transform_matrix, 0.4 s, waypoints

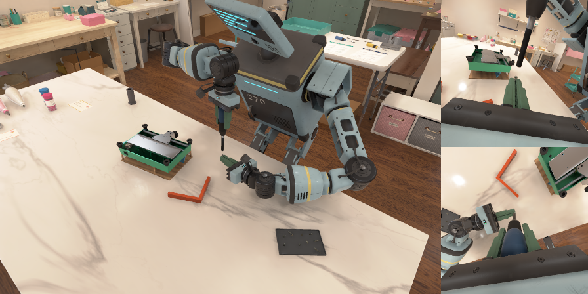R 454 36 271, 2 0 -100, -17 -98 0, 34. L 455 45 112, -14 -99 -7, -99 14 0, 2. Base. Camera 1126 597 827, -61 -52 -60, -65 76 1
right matrix: 0.984 -0.175 0.016 0.454 -0.175 -0.985 0.002 0.036 0.015 -0.005 -1.000 0.271; gripper: 0.034
left matrix: -0.007 -0.990 -0.138 0.455 -0.066 0.138 -0.988 0.045 0.998 0.003 -0.067 0.112; gripper: 0.002
base: 0.000 0.000 0.000

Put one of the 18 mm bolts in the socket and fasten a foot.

right matrix: 0.985 -0.174 0.015 0.452 -0.174 -0.985 0.002 0.035 0.014 -0.005 -1.000 0.242; gripper: 0.000
left matrix: -0.007 -0.990 -0.138 0.455 -0.066 0.138 -0.988 0.045 0.998 0.002 -0.067 0.113; gripper: 0.000
